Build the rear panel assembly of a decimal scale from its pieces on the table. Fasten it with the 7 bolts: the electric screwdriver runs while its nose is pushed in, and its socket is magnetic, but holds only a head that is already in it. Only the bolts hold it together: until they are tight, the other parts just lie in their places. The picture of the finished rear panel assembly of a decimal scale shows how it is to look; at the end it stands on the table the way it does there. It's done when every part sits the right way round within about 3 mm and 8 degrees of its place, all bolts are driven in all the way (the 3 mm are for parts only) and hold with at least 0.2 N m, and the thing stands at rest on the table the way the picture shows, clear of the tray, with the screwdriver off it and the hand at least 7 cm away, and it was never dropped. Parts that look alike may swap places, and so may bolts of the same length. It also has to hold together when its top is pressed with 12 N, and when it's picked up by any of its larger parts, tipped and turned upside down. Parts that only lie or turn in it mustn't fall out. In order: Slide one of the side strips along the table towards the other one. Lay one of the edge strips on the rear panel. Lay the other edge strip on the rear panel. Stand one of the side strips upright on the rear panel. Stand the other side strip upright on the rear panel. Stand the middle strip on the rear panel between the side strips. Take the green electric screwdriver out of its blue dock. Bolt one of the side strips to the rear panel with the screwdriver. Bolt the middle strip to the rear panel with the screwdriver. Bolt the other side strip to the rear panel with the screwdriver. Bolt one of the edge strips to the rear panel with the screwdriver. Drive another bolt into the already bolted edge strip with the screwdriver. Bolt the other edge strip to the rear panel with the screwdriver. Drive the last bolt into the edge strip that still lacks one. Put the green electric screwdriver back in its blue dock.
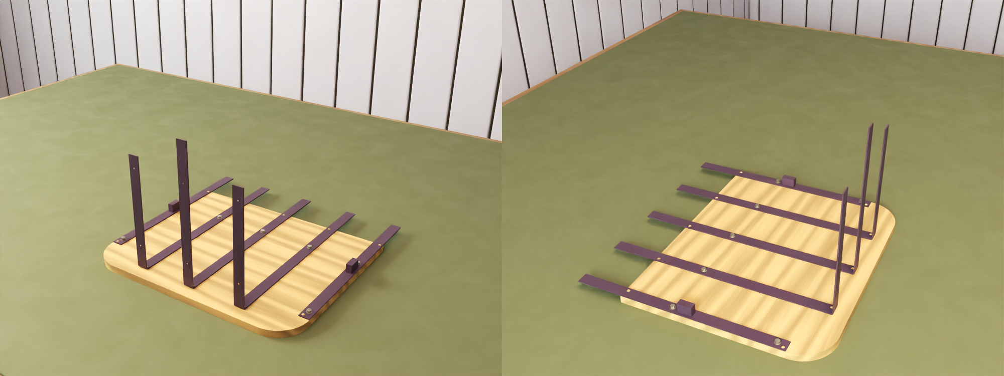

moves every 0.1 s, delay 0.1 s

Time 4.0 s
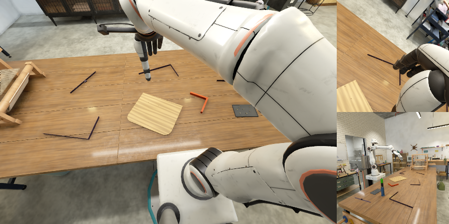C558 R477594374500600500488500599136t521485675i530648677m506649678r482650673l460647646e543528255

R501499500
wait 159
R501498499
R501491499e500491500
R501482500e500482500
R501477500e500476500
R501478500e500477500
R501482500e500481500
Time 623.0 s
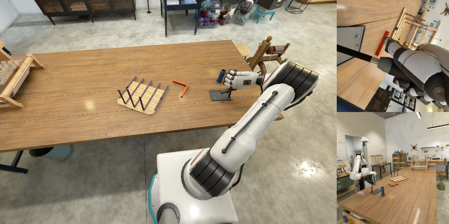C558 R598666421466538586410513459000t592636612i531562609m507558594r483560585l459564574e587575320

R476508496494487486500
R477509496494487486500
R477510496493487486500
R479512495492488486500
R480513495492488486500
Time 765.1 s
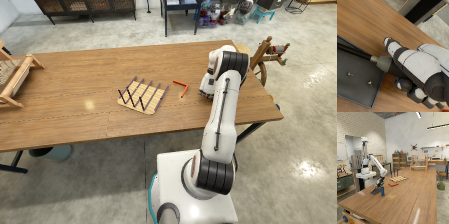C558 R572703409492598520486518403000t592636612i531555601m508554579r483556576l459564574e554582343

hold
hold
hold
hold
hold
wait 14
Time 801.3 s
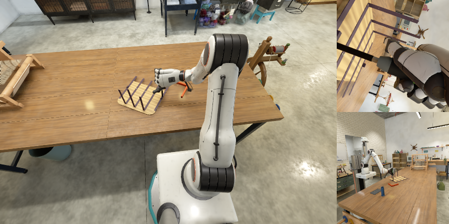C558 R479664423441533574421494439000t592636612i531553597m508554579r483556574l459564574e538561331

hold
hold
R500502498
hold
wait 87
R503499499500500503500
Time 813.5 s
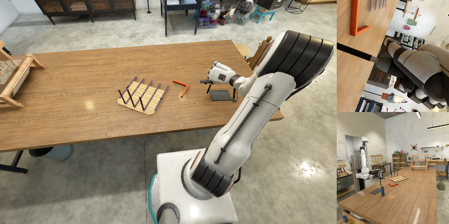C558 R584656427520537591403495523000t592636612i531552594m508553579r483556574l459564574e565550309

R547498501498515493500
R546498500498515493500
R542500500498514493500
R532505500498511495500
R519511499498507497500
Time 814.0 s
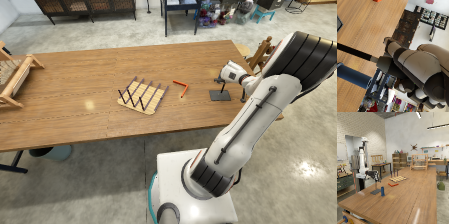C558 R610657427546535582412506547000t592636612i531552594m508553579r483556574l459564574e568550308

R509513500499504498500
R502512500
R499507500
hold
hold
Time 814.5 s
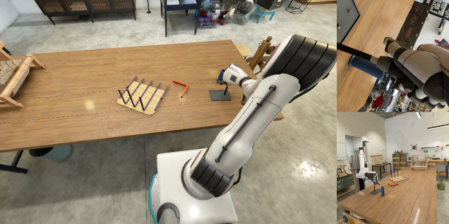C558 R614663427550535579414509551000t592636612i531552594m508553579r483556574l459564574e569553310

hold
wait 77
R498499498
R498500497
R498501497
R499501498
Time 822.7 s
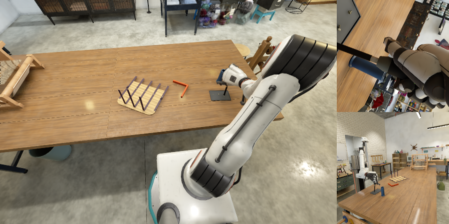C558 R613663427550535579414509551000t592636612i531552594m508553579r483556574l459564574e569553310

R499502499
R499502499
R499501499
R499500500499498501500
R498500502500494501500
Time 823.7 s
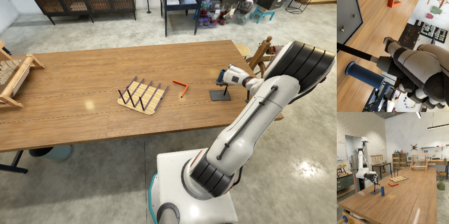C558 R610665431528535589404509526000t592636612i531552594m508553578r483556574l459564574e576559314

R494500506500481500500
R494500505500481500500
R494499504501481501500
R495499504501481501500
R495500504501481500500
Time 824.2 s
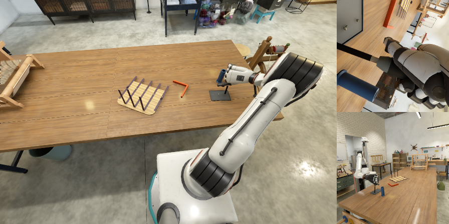C558 R605665434495536593401508492000t592636612i531552594m508553578r483556574l459564574e584571319

R495500504501481500500
R498499503501484501500
R501499502501489501500
R504499500501494500500
R504499499
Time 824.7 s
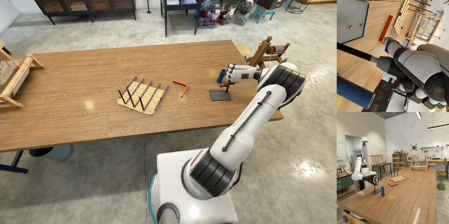C558 R604665435473536589406508468000t592636612i531552594m508553578r483556574l459564574e589584324

R503498499
R501496499
R497494498500499499500
R490496497500496496500
R484499497499493492500
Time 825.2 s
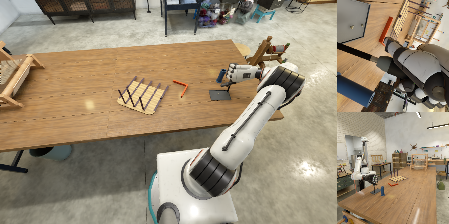C558 R603664434471536589407510465000t592636612i531552594m508553578r483556574l459564574e589584324

R479503497498490488500
R475505497497487486500
R475507496496487486500
R477509496495488486500
R478510495494488486500
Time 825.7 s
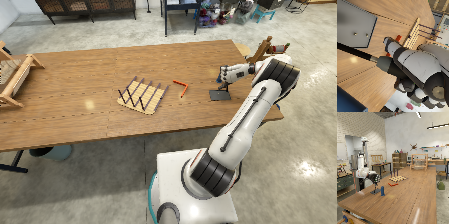C558 R591669433463547580421529446000t592636612i531552594m508553578r483556574l459564574e581578327

R479511495493488486500
R479513496493489485500
R480514496493489485500
R481515495491489486500
R483518494490490486500
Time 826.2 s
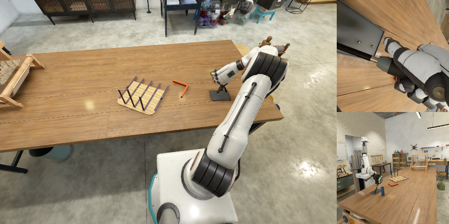C558 R580678430462566565444540427000t592636612i531552594m508553578r483556574l459564574e572576332

R484519495490491485500
R486518496490491485500
R487517495490492486500
R487519494489492486500
R489520495489493485500
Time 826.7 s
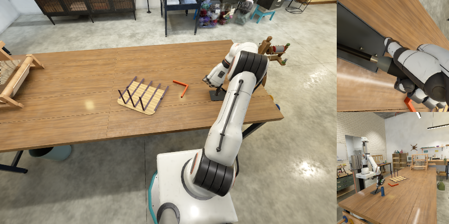C558 R574690426472585546468537413000t592636612i531552594m508553578r483556574l459564574e563580339

R491520495488494485500
R493519494487494485500
R494518494488495486500
R495515495490496489500
R497510496493498492500
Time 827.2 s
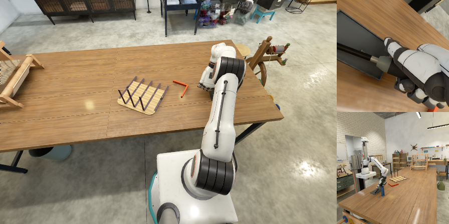C558 R571701423491597524485523404000t592636612i531552594m508553578r483556574l459564574e554592347

R499504498
hold
hold
R500499498
R500499498500499499500
R500498499
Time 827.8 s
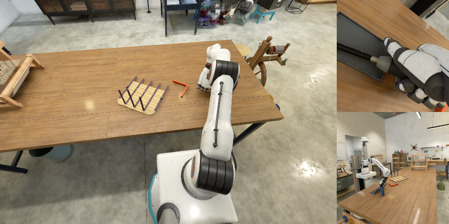C558 R571703422494597522486521403000t592636612i531552594m508553578r483556574l459564574e553594348

hold
hold
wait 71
R500499498
R502501498
R504501498
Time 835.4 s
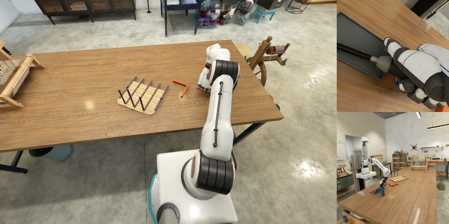C558 R571703422494597522487521403000t592636612i531552594m508553578r483556574l459564574e553594348

hold
R502498499
R503499499
R504499499
R503499499
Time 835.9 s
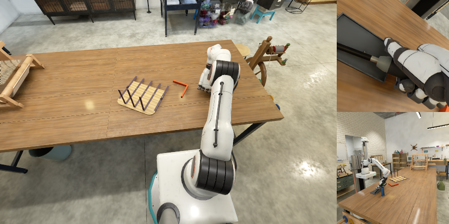C558 R573703422495597522487521403000t592636612i531552594m508553578r483556574l459564574e554595348

R502499500i500500497
R502499500
R501500500
R501500499
R500499499i501500497
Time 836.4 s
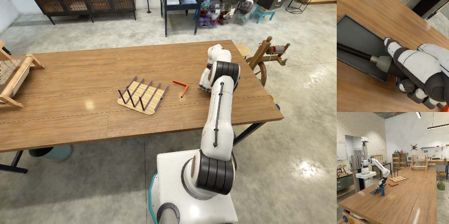C558 R574704422495598521487521403000t592636612i531552593m508553578r483556574l459564574e554596348

R499497498500500501500
R498496498
R496496499
R494497499
R494497499
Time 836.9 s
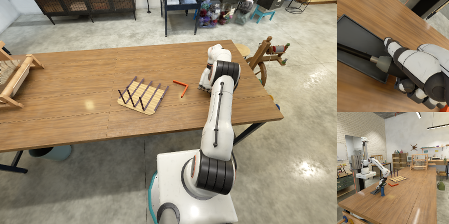C558 R573703422494597522487521403000t592636612i531551593m508553578r483556573l459564574e554594348

R496496499
R498497499
hold
hold
hold
hold
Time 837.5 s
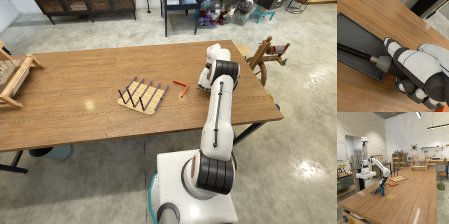C558 R572702422494597522487521403000t592636612i531551593m508553578r483556573l459564574e553594348

hold
hold
hold
hold
hold
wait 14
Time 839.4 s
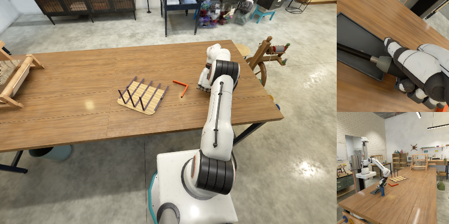C558 R572702422494597522487521403000t592636612i531551593m508553578r483556573l459564574e553594348

hold
hold
hold
hold
hold
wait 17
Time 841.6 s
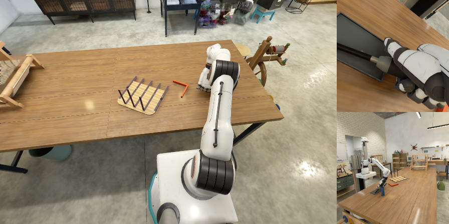C558 R572702422494597522487521403000t592636612i531551593m508553578r483556573l459564574e553594348

hold
hold
hold
hold
hold
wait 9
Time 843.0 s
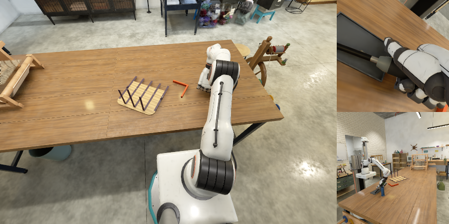C558 R572702422494597522487521403000t592636612i531551593m508553578r483556573l459564574e553594348

hold
hold
hold
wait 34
R500497499
R499492499
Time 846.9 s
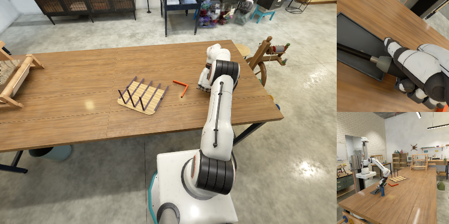C558 R572702422494597521487521403000t592636612i531551593m508553578r483556573l459564574e553594348

R497486498
R489481496500500502500
R480478493500500504500
R469477489500501507500
R460478486500501510500
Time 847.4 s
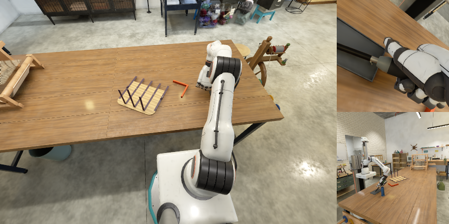C558 R565694421490597522486521403000t592636612i531551593m508553578r483556573l459564574e551584344

R458480485500501512500
R458480485499501513500
R458480485499501513500
R457481485500500513500
R456481485500500513500
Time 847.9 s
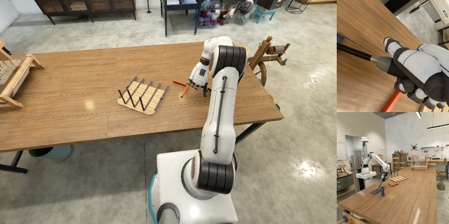C558 R541684414470592524479518404000t592636612i531551593m508553578r483556573l459564574e546571338

R457481485500501513500
R459481485499501514500i500501497
R459481484499500514500r500501498
R458480483500500514500
R457480483500501514500
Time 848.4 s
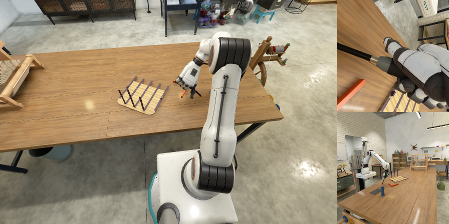C558 R517674406449582526474514404000t592636612i531551593m508553578r483555573l459564574e542562332

R458481483500501515500
R459482483500500515500
R459482482500500515500
R458483481500500515500
R458484481500501516500
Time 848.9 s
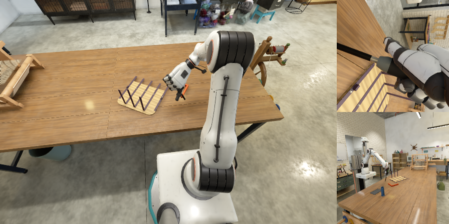C558 R493663398430566528469507405000t592636612i531551592m508553578r483555573l459564574e538556326

R458484482500501516500
R457483481500500517500i500500497
R458484480500500516500
R459488480500501516500
R464494482501501514500
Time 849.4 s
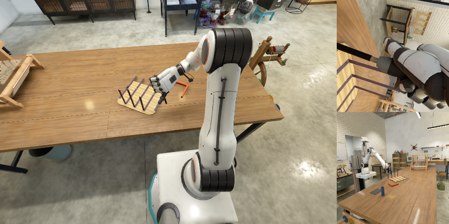C558 R468654388415543530466499406000t592636612i531551592m508553578r483555573l459564574e533554324

R479505488501500510500
R492515494
R500515499
R501510500
R501504500
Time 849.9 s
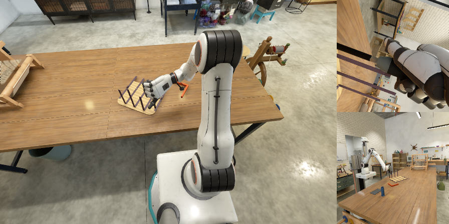C558 R460658385410532531466496406000t592636612i531551592m508553578r483555573l459564574e531558328

hold
R501499499
hold
hold
hold
hold
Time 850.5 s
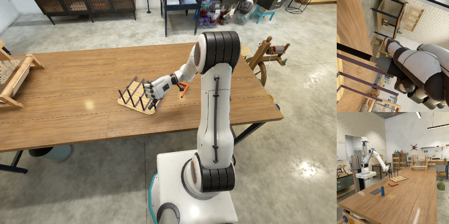C558 R460659385410532531466496406000t592636612i531551592m508553578r483555573l459564574e531558328

hold
hold
hold
hold
hold
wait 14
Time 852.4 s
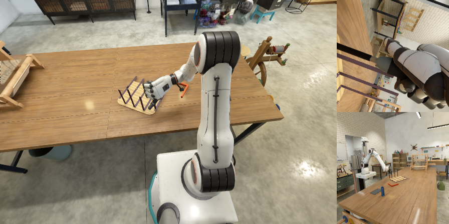C558 R460659385410532531466496406000t592636612i531551592m508553578r483555573l459564574e531558328

hold
hold
hold
hold
hold
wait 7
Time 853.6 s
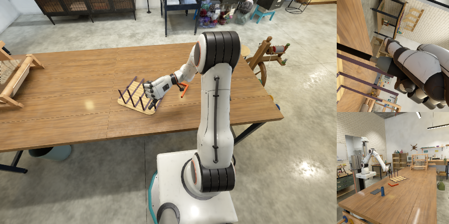C558 R460659385410532531466496406000t592636612i531551592m508553578r483555573l459564574e531558328

hold
hold
hold
hold
hold
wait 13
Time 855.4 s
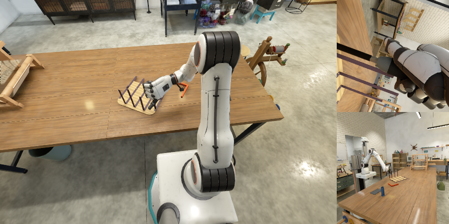C558 R460659385410532531466496406000t592636612i531551592m508553578r483555573l459564574e531558328

hold
hold
hold
hold
hold
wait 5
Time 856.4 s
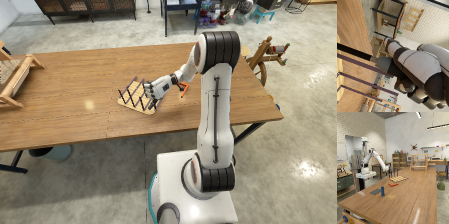C558 R460659385410532531466496406000t592636612i531551592m508553578r483555573l459564574e531558328

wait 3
R500500499
R499501499
R499502499
R500502499
R501501499
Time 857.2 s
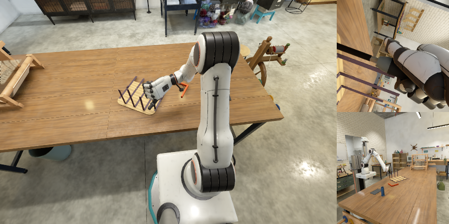C558 R460660385410532531466496406000t592636612i531551592m508553578r483555573l459564574e531559329

R501501500
R501501500
hold
hold
hold
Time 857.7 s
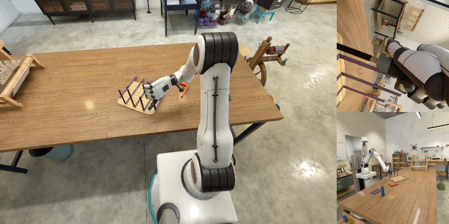C558 R460661385411532531466496406000t592636612i531551592m508553578r483555573l459564574e531559329

hold
hold
R500500499
R500502499
R500503499
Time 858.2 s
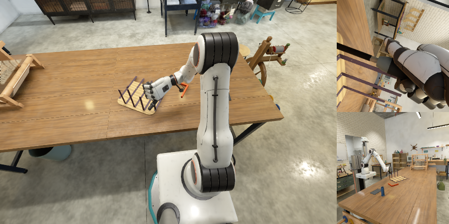C558 R460662385411532531466496406000t592636612i531551592m508553578r483555573l459564574e531559330

R499503500
R499504500500501500500
R499505500
R500504499
hold
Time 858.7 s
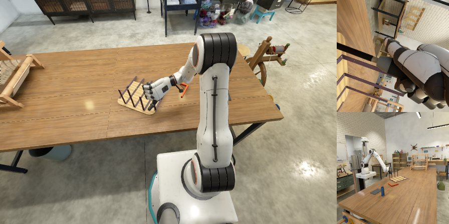C558 R459663385411534532465496406000t592636612i531551592m508553578r483555573l459564574e530560330

hold
Ri500500497
hold
hold
R500503498
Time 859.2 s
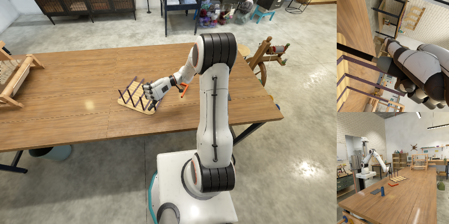C558 R459663386411534532465496407000t592636612i531551592m508553578r483555573l459564574e530560330

R500503498501500502500
hold
hold
hold
hold
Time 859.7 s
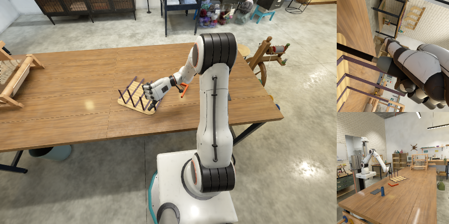C558 R459664385412534532465496407000t592636612i531551591m508553578r483555573l459564574e530560330

hold
R500503498
R500503498501501502500
hold
R500502499
